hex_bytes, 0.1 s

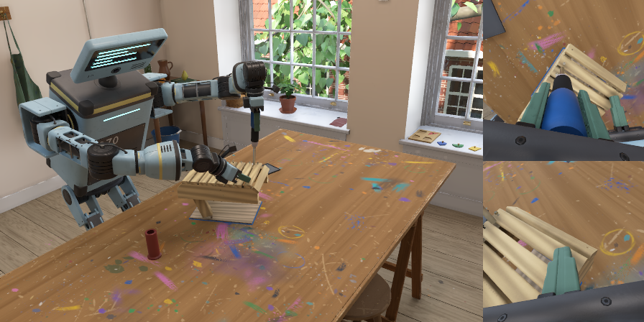R -20 680 1384, 69 60 40, 50 0 -86, 0. L 26 537 1541, -1 100 0, 12 0 -99, 36. Base. Camera 868, -2 40 92, 100 6 0

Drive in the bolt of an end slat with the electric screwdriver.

800800800800800800FF7800800800800800800C2F800800800
